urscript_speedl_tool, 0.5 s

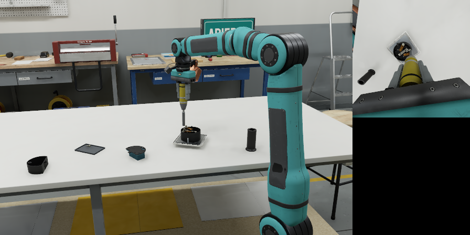R 26 385 1470, 0 100 0, -76 0 65, 36. Camera 607, -1 32 95, 100 2 0

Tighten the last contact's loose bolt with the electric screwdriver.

speedl(in_tool([-0.001, -0.002, 0.010, 0.00, 0.00, 0.00]), a=5)
rq_move(194)
